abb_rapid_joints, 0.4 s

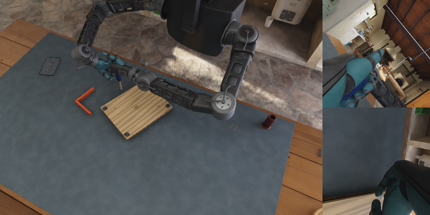R joints 29 70 -39 107 -71 95 -20, 389 -280 110, 9 83 -55, -79 -28 -55, 1, tips 17 36 107, 19 58 108, 6 45 73, -10 40 66. L joints 74 19 -92 103 53 8 109, 379 -242 324, -57 -82 4, -82 57 -6, 0, tips 65 -96 79, 22 -37 73, 5 -37 74, -11 -35 72. Torso joints 302. Base. Camera 940 442 1172, -44 -32 -84, -58 81 0
T_ROB_R: MoveAbsJ [28.8,69.8,-38.9,106.6,-70.6,94.6,-19.7], vmax, fine, tool0;
T_ROB_R: g_MoveTo 0.9;
T_ROB_R: Set_thumb [17.4,35.7,106.5];
T_ROB_R: Set_index [18.6,58.5,107.8];
T_ROB_R: Set_middle [6.2,44.6,72.8];
T_ROB_R: Set_ring [-10.2,40.1,66.0];
T_ROB_L: MoveAbsJ [74.0,18.5,-92.1,102.8,53.3,8.0,109.0], vmax, fine, tool0;
T_ROB_L: g_MoveTo 0.0;
T_ROB_L: Set_thumb [64.6,-96.0,79.4];
T_ROB_L: Set_index [21.6,-36.9,72.6];
T_ROB_L: Set_middle [4.7,-37.1,74.1];
T_ROB_L: Set_ring [-10.8,-34.8,72.0];
Set_torso [301.6];
Set_base [0.0,0.0,0.0];

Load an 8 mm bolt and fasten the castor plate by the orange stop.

T_ROB_R: MoveAbsJ [29.4,79.2,-39.3,115.1,-88.3,94.1,-32.4], vmax, fine, tool0;
T_ROB_R: g_MoveTo 2.8;
T_ROB_R: Set_thumb [17.4,34.4,106.6];
T_ROB_R: Set_index [18.5,59.6,107.7];
T_ROB_R: Set_middle [6.2,43.7,73.7];
T_ROB_R: Set_ring [-9.9,40.3,65.4];
T_ROB_L: MoveAbsJ [61.6,8.8,-81.2,86.9,50.3,2.0,100.1], vmax, fine, tool0;
T_ROB_L: Set_thumb [64.5,-96.1,79.3];
T_ROB_L: Set_index [21.6,-39.0,68.7];
T_ROB_L: Set_middle [4.8,-39.5,68.5];
T_ROB_L: Set_ring [-11.0,-36.6,68.8];
